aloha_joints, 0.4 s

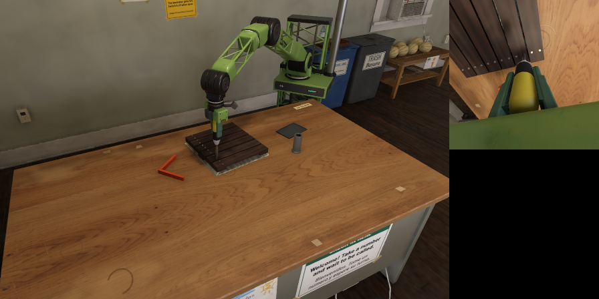R joints 4 59 49 -1 73 27, 1121 -73 172, -1 -1 -100, 52 86 -2, 33. Torso joints 569. Base. Camera 2145 478 876, -74 -37 -56, -44 90 -1
[0.067, 1.024, 0.853, -0.010, 1.275, 0.479, 0.31, 0.569, 0.000, 0.000, 0.000]

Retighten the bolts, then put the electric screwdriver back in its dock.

[0.036, 1.065, 0.726, 0.000, 1.357, 0.506, 0.00, 0.569, 0.000, 0.000, 0.000]
